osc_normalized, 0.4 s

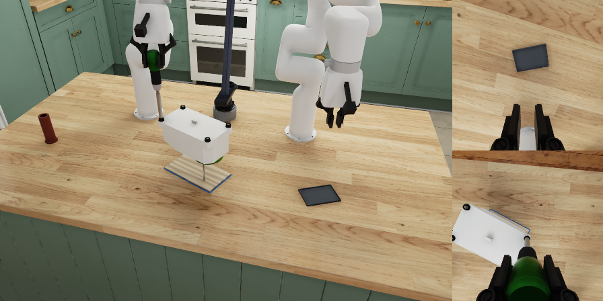R 408 -104 403, 28 3 -96, 9 -100 0, 36. L 400 430 280, 0 1 -100, 27 -96 -1, 16. Camera 1362 370 815, -79 -21 -58, -26 97 0

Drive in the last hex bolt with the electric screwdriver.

[-0.003, -0.003, 0.000, 0.000, 0.000, 0.000, 0.99, 0.000, 0.000, 0.000, 0.000, 0.000, 0.000, 0.64]
